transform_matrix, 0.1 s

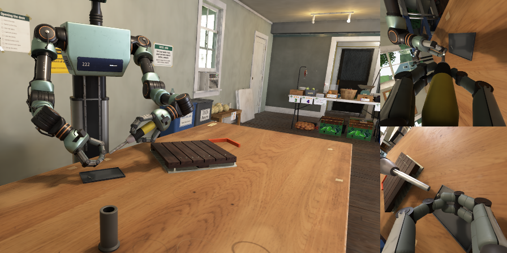R 618 -142 827, 34 70 -63, 49 -71 -51, 0, tips 0 -4 129, 12 3 130, -12 3 130. L 624 -14 909, 0 -88 -48, 14 48 -87, 23, tips 0 20 145, 12 -20 146, -12 -21 146. Base. Camera 1544 -415 1168, -80 56 -21, 56 83 5
right matrix: 0.800 0.493 0.342 0.618 0.137 -0.705 0.695 -0.142 0.584 -0.509 -0.632 0.827; gripper: 0.000; thumb: 0.000 -0.004 0.129; index: 0.012 0.003 0.130; middle: -0.012 0.003 0.130
left matrix: -0.990 0.142 0.001 0.624 0.067 0.477 -0.876 -0.014 -0.125 -0.867 -0.482 0.909; gripper: 0.023; thumb: 0.000 0.020 0.145; index: 0.012 -0.020 0.146; middle: -0.012 -0.021 0.146
base: 0.000 0.000 0.000

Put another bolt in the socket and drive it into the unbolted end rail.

right matrix: 0.797 0.495 0.346 0.617 0.134 -0.703 0.699 -0.137 0.589 -0.511 -0.626 0.829; thumb: 0.000 0.000 0.126; index: 0.012 0.000 0.128; middle: -0.012 0.000 0.129
left matrix: -0.990 0.143 0.002 0.623 0.067 0.480 -0.875 -0.014 -0.126 -0.866 -0.485 0.909; gripper: 0.009; thumb: 0.000 -0.001 0.136; index: 0.012 -0.004 0.141; middle: -0.012 -0.004 0.141
